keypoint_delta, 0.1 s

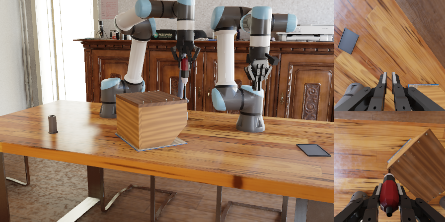R 81 128 1515, 0 100 -1, -95 0 30, 30. L 361 190 1344, 0 100 0, -88 0 -47, 10. Camera 491, 0 22 98, 100 0 0

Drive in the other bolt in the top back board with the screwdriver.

R501506499472499511527499494 L500500500
